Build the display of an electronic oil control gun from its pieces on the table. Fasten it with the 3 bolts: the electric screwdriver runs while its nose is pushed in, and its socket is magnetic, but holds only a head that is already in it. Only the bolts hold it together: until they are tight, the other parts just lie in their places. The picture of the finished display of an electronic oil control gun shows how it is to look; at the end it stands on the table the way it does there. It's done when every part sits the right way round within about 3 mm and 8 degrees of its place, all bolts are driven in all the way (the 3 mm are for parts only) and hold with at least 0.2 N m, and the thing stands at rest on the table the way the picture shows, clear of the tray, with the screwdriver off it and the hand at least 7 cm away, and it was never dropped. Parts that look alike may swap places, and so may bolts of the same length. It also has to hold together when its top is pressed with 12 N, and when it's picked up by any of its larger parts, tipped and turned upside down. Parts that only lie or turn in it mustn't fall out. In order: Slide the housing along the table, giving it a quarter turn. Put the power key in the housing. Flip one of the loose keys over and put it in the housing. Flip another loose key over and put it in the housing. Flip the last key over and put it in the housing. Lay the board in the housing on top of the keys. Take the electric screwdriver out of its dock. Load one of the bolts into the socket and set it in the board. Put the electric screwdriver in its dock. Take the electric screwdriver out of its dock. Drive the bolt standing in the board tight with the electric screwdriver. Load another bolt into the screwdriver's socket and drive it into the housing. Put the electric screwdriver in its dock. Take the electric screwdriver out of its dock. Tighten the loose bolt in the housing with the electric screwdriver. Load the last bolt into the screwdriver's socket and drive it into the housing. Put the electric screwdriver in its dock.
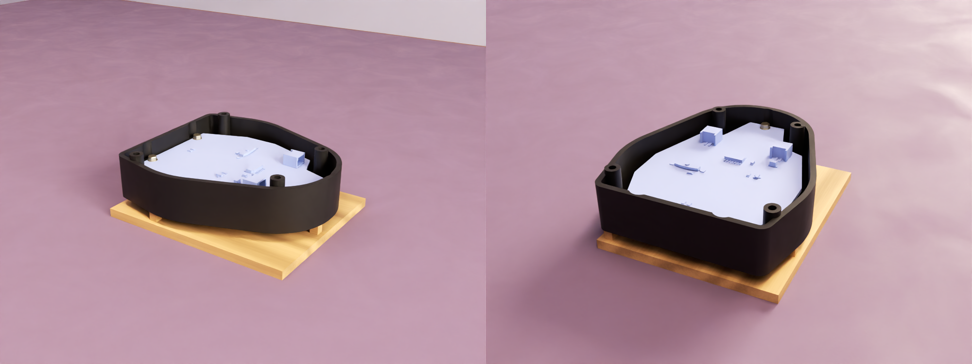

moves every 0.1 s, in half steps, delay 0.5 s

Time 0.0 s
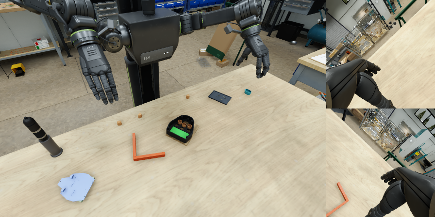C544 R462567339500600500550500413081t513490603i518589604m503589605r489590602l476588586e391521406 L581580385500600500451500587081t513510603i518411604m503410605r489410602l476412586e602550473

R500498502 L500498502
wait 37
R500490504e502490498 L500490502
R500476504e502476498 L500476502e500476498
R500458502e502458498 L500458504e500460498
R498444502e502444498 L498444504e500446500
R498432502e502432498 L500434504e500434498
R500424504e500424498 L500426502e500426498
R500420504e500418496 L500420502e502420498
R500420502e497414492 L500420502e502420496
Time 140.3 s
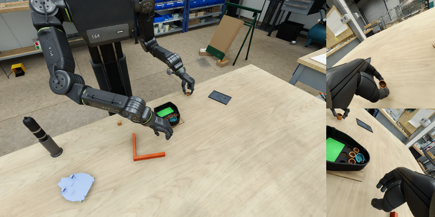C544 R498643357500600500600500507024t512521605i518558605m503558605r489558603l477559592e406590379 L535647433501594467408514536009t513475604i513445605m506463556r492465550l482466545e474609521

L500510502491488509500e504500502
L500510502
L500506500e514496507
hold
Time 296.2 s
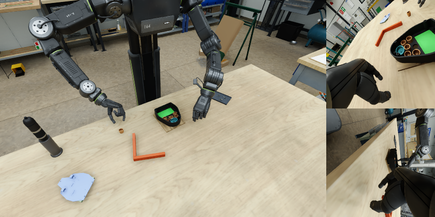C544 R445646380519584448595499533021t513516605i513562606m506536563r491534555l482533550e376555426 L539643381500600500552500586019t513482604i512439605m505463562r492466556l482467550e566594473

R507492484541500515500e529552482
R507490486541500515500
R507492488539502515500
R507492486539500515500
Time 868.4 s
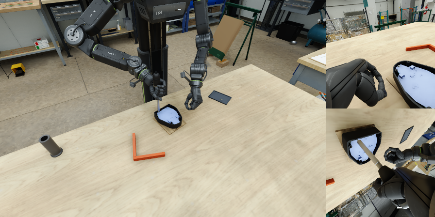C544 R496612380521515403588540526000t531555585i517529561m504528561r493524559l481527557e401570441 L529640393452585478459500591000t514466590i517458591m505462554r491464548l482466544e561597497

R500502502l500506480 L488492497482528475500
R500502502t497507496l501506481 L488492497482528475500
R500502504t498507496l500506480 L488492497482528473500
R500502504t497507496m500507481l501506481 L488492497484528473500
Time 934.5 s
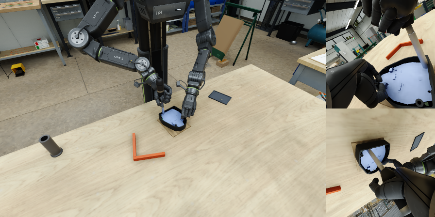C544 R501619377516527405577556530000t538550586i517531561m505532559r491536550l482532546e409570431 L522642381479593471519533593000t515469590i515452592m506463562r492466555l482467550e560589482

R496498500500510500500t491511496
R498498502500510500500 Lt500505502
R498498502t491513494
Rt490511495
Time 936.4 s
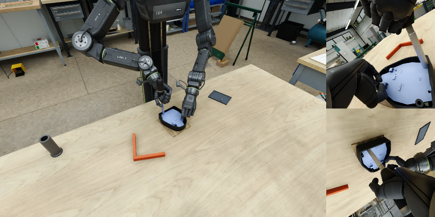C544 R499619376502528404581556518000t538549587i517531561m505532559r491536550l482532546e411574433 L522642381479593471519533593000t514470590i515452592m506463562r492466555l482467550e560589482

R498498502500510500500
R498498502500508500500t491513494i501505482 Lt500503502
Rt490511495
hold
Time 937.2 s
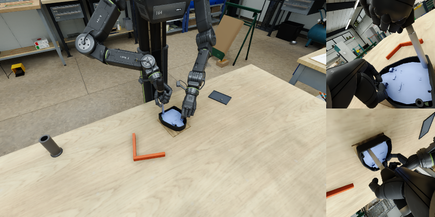C544 R497619376492528404582557509000t538549587i517531561m505532559r491536550l482532546e413577434 L522642381479593471519533593000t515469590i515452592m506463562r492466555l482467550e560589482

Rt491511495
hold
Rt491513494
Rt491511496
Lt499503502
R498498500500504498500t491513494
R498498502500508498500t490511495
R496498502500510500500 Lt500502501
R498498502500510500500t491513494
R498498502500508500500t491511496
R496498502500508498500
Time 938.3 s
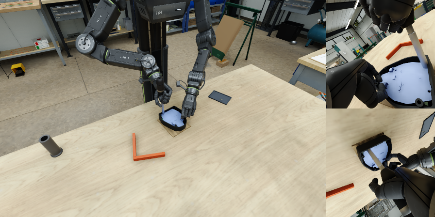C544 R497619376491528404582557509000t538549587i517531561m505532559r491536550l482532546e414577434 L522642381479593471519533593000t515469590i515452592m506463562r492466555l482467550e560589482

R496498502500510498500t491513494
R496498502500510500500t490511495
hold
Rt491513494
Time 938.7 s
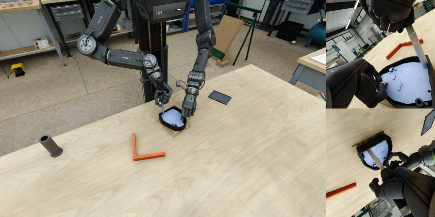C544 R497619377485528405582557504000t538550587i517531561m505532559r491536550l482532546e415579435 L522642381479593471519533593000t515469590i515452592m506463562r492466555l482467550e560589482

Rt491511496 L500512502
Rm502506482
Rt491513494l502499501
Rt491511495
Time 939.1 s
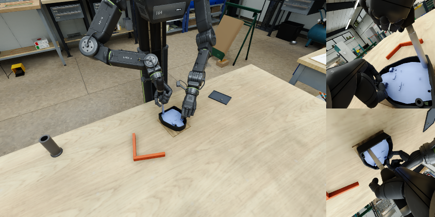C544 R496619377480528406582557499000t538550587i517531561m505532559r491536550l482532546e416580435 L522642381479593471519533593000t515469590i515452592m506463562r492466555l482467550e560589482

Lt499502502
Rt491513494
Rt491511496
Ri500505482
hold
hold
Rt490513494 Lt499503501
Rt490511495
Rt490512495
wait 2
Rt491513494 Lt498503502
Rt491511495
hold
Lt499502501
hold
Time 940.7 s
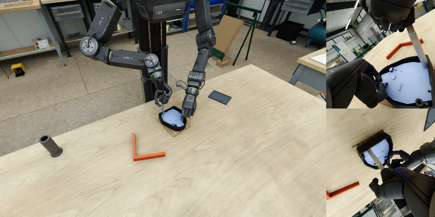C544 R496619377480528406582557499000t538549587i517531561m505532559r491536550l482532546e416580435 L522642381479593471519533593000t515469590i515452592m506463562r492466555l482467550e560589482

Rt491513494
Rt491511495
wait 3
Rt491512495
Rt491511496
hold
Rm501506482
hold
Rt491513494
Rt491511495
hold
hold
Rt491513494
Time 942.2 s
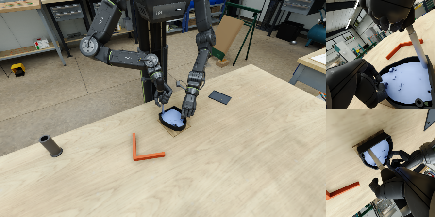C544 R496619377480528406582557499000t538549587i517531561m505532559r491536550l482532546e416580435 L522642381479593471519533593000t515469590i515452592m506463562r492466555l482467550e560589482

Rt491511496
hold
hold
Rt491513494
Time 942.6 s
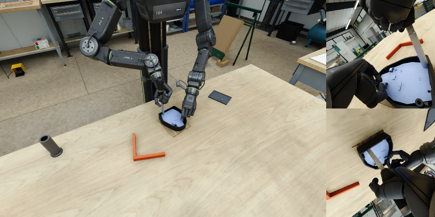C544 R496619377480528406582557499000t538550587i517531561m505532559r491536550l482532546e416580435 L522642381479593471519533593000t515469590i515452592m506463562r492466555l482467550e560589482

Rt491511495
Rt491513494
Rt491511495
Rt491513494
Rt491511495
Rt491513494
R502498500500494498500t491511495l503498501
R504498500500488498500
R506498500500482498500t491513494
R506498500500478500500t491511496
R506498500500478500500
R506498500500478498500
R506498498500478498500t491513494
R506498500500476498500t490511495
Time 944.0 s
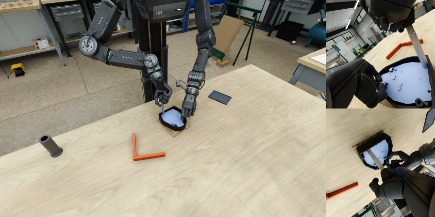C544 R497619377485528405582557503000t538550586i517531561m505532559r491536550l482532546e415579435 L522642381479593471519533593000t514469590i515452592m506463562r492466555l482467550e560589482

R508498501500476500500t491513494l502499502 Lt499502502
R508498501500476500500t490511495
R508498501500478500500t491513494
R506498498502478498500i501505482
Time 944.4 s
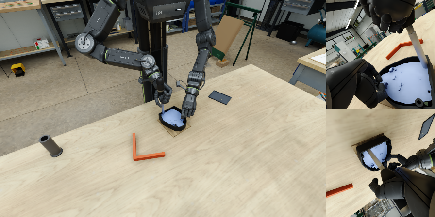C544 R498619377497528404581557514000t538549587i517531561m504532559r491536550l482532546e413576433 L522642381479593471519533593000t515469590i515452592m506463562r492466555l482467550e560589482

R504498498502484498500t491511495 Lt499502501
R502498500l502499500
Rt491511496
Rt491512495m502506482
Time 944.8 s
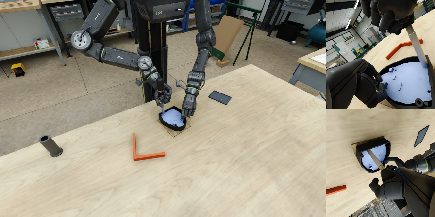C544 R500619377510527404579557524000t537550587i517531561m504532559r491536550l482532547e410572431 L522642381479593471519533593000t514469590i515452592m506463562r492466555l482467550e560589482

Rt491511496
hold
hold
hold
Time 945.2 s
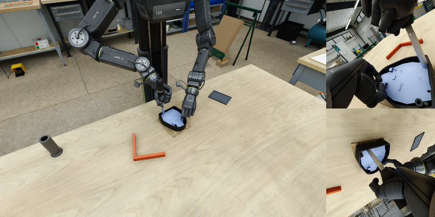C544 R501619377516528405577556530000t538549587i517531561m505532559r491536550l482532547e409570430 L522642381479593471519533593000t514469590i515452592m506463562r492466555l482467550e560589482

Rl502499499
hold
Lt499503501
hold
Rt491512495
R502494500l501499499
hold
R502492500t491512494l501499498
R500490502 Lt500502502
R500490500
R500488500t491513493
R500498502
Rt491511495
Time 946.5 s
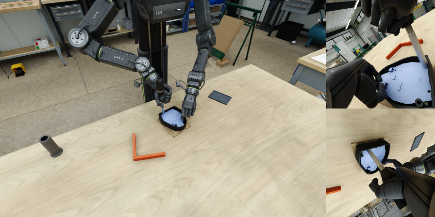C544 R501618377516528405577556530000t538549587i517531561m505532559r491536550l482532547e409570430 L522642380479593471519533593000t514469590i515452592m506463562r492466555l482467550e560589482

hold
Lt498503501
hold
Rt491510496 L502512504
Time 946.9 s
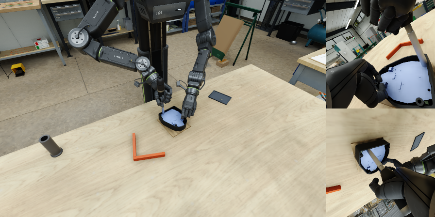C544 R501618376516527405577557529000t537550586i517531561m505532559r491536550l482532547e410570430 L522642380479594471519533593000t515469590i515452592m506463562r492466555l482467550e560589482

Rt491512495l501499498
Rt491511496
hold
Rt491511496
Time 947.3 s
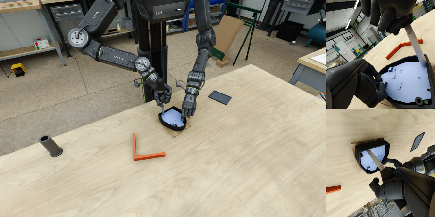C544 R501618376516527405577557530000t537550586i517531561m505532559r491536550l482532546e409570430 L522642380479593471519533593000t515468590i515452592m506463562r492466555l482467550e560589482

Rl501499497
Rt491513494
Rt491511495
hold
Rt491513494
Rt491511495
hold
hold
Lt498504502
Rt491513494
Rt491511496
hold
hold
Rt491513494
Rt491511495l501499498
hold
Rt491513494
Rt491511495
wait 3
Rt491512494
Rt491511496
hold
hold
Rl502498499
Rt491513494 Lt498505502
Rt491511495
hold
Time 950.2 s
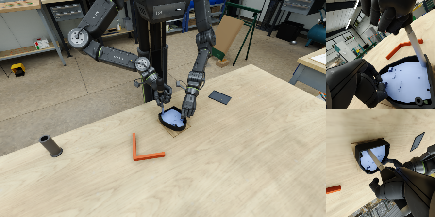C544 R501618376516527405577557530000t537550587i517531561m505532559r491536550l482532546e410570430 L522642380479593471519533593000t515468590i515452592m506463562r492466555l482467550e560589482

Rt491513494
Rt491511495
hold
Rt491513494l502499499
Rt491511496
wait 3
Rt491513494
Rt491511495
hold
Rt491513494
Rt491511495
R502498500502500500500
R504498500504500502500
R506498498504500504500
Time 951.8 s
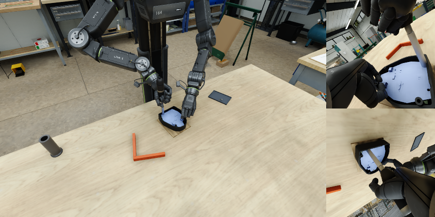C544 R501618376516527405577557530000t538549587i517531561m505532559r491536550l482532546e409570430 L522642380479593471519533593000t515468590i515452592m506463562r492466555l482467550e560589482

R506498498506500504500t492513494l502499500
R506498498506500504500t491511496
R504498498t491512494
Rt491511496
Lt499504502
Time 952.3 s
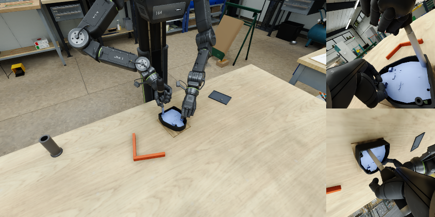C544 R501618376516528405576557530000t537550586i517531561m505532559r491536549l482532546e410570429 L522642381479593471519533593000t514468590i515452592m506463562r492466555l482467550e560589482

hold
Rt491511495
Rt491513494
Rt491512495
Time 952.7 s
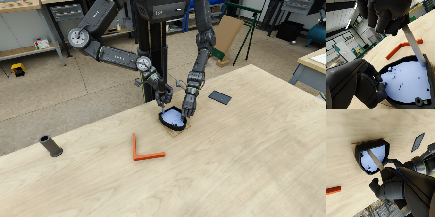C544 R502618376515531406575559531000t538550586i517531561m505532559r491536550l482532546e411569428 L522642381479593471519533593000t514469590i515452592m506463562r492466555l482467550e560589482

Rt491511495
Lt500504502
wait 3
Rt491513494
R502496502t491511496
Rt491513494
R500494502500500500500t491511495
R500494502t491511495
hold
Ri500505482
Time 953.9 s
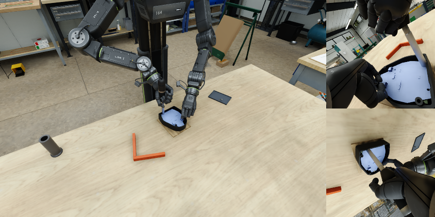C544 R502618376515531406575559531000t538550587i517531561m505532559r491536550l482532546e411569428 L522642381479593471519533593000t515469590i515452592m506463562r492466555l482467550e560589482

Rt491512494
Rt491511496
hold
hold
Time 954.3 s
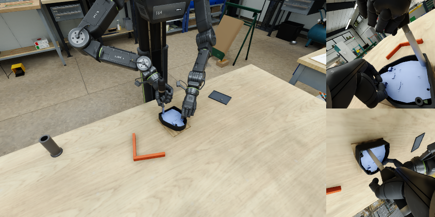C544 R502618376516530406575559531000t538550587i517531561m505532559r491536550l482532546e411569428 L522643381479593471519533593000t515468590i515452592m506463562r492466555l482467550e560589482

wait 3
Lt498505502
R502496502
R502492502l502499501 Lt498506502
R502486502
R500482502
R500482502t491512495
R500482502
R502484502t491512494
R502488502
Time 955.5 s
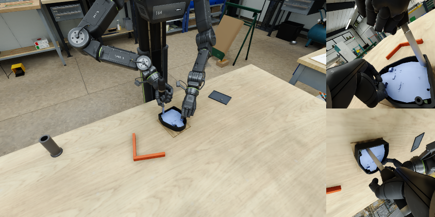C544 R502617376516530406575559531000t538549587i517531561m505532559r491536550l482532546e411568428 L522643380479593471519533593000t515468589i515452592m506463562r492466555l482467550e560589482

hold
hold
hold
hold
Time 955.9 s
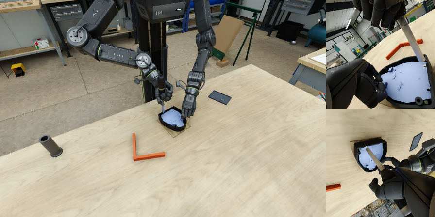C544 R502614376516530406575559531000t538549587i517531560m505532559r491536550l482532546e410567427 L522643380479593471519533593000t515468589i515452592m506463562r492466555l482467550e560589482

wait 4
Rt491511496
hold
hold
hold
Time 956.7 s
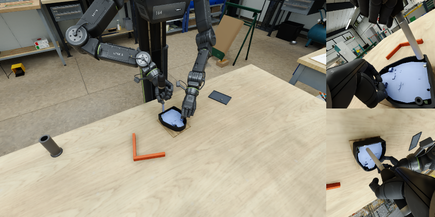C544 R502613376516530406575559531000t537550586i517531560m505532559r491536550l482532546e410567427 L522643380479593471519533593000t515468589i515452592m506463562r492466555l482467550e560589482

Ri501505482
hold
Rt491513493
Rt491511495 Lt499505503
hold
hold
Rt491513494
Rt491511495
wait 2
Rt491511496 Lt498506502
Rt491512495
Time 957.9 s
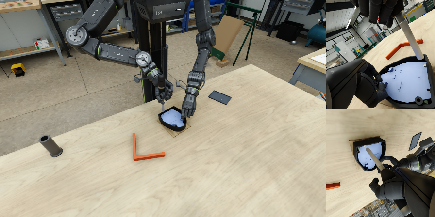C544 R502613376516530406575559531000t538549587i517531560m505532559r491536550l482532546e410567427 L522642380479593471519533593000t515468590i515452592m506463562r492466555l482467550e560589482

Rt491511496
hold
hold
hold
hold
hold
hold
hold
Ri500505482
Rt491512495
hold
hold
hold
hold
hold
Rt491512494
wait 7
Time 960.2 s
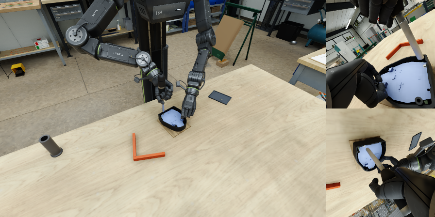C544 R502613376516530406575559531000t537550587i517531560m505532559r491536550l482532546e410567427 L522642380479593471519533593000t515468590i515452592m506463562r492466555l482467550e560589482

hold
Lt498506502
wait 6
Rt491511496
Rl502498500
hold
hold
Ri501505482
hold
hold
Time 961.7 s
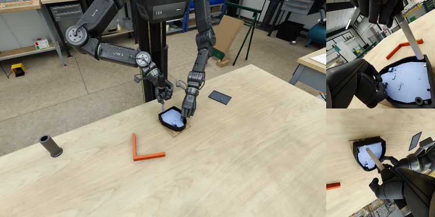C544 R502613376516530406575559531000t538549587i517531560m505532559r491536549l482532546e410567427 L522643380479593471519533593000t515468589i515452592m506463562r492466555l482467550e560589482

Lt499506503
Rl502499500
Rt491513493
Rt491512494
hold
hold
Rt492513494
Rt491511495
hold
Rt491511496 Lt498506502
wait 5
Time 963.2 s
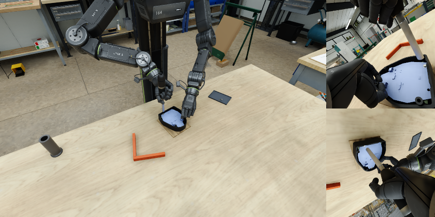C544 R502613376516530406575559531000t538549587i517531560m505532559r491536549l482532546e410567427 L522643380479593471519533593000t515468589i515452592m506463562r492466555l482467550e560589482

hold
hold
hold
Ri500505482
Rl502499501
hold
hold
Rt491512494 Lt498505503
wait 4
Rt491513494
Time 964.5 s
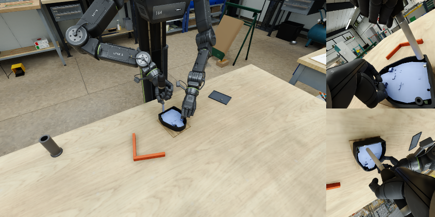C544 R502613376516530406575559531000t537550586i517531560m505532559r491536550l482532546e410567427 L522642380479593471519533593000t515468590i515452592m506463562r492466555l482467550e560589482

Rt491511495
Lt498506502
R500492502 L504504504
R500482502t491511496 L504490506496500500500e516500503
R500466502 L515476511
R502452502t491512495 L533460522t499504501
R502448504t491511495 L544440529502496500500t501501499i500496499
R502452506 L548416531510488497500
R500466504l502499500 L544396529518480493500t501499499
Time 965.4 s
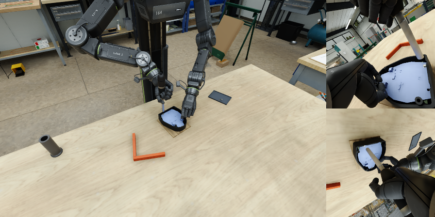C544 R502612376516531406575558531000t537550586i517531560m505532559r491536550l482532546e410566427 L522642381479593471519533593000t514470591i515452592m506463562r492466555l482467550e561589482

R500482502 L538384525523474489500
Rt491512494 L537380522525472490500
Rt491511496 L537378520525472490500e529462462
L542380525525472490500e553438451
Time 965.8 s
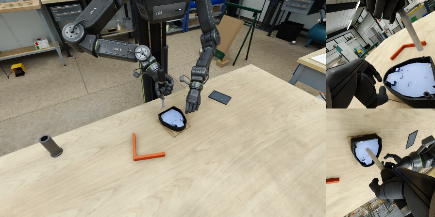C544 R502605376516531406575559531000t537550587i517531560m505532559r491536549l482532546e409563426 L528635384480594471518533593005t514474591i515450592m506463562r492466555l482467550e567590486

L548386533523474489500e573418449
Ri501505482 L559398544521478489500e597398460
L568412557519482491500e622368476
L580432569516486493500e630358502
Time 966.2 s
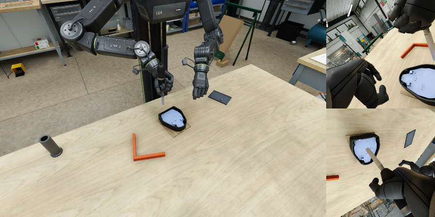C544 R502602376516531406575558531000t537550586i517531560m505532559r491536549l482532546e408561425 L536612388490598483502518598005t514473590i515448591m506463562r492466555l482467550e574587486

L589452580512488497500e620372534
L595472588508492499500e606394563
L594486590e595408582
Rt491513493 L594496592e580424597
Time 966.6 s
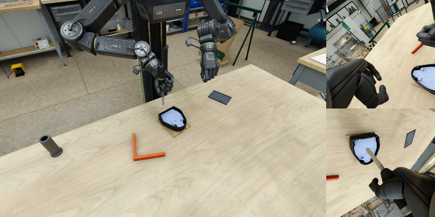C544 R502602376516530406575558531000t538549587i517531560m505532559r491536549l482532546e408561425 L545594396498600493489506599005t514473590i515448591m506463562r492466555l482467550e590571480

Rt491511495 L594500592
L594500592
L592500594
Rt491513494 L592498594
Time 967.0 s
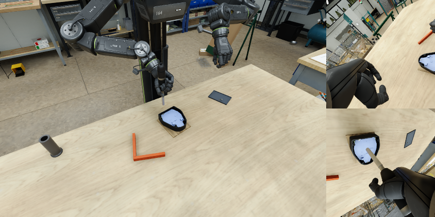C544 R502602376516530406575558531000t538549587i517531560m505532559r491536549l482532546e408561425 L561588410501600497484503599005t514473590i515448591m506463562r492466555l482467550e610551489

Rt491511495 L592498592502500500500
L590500592
L590500592
L590500592
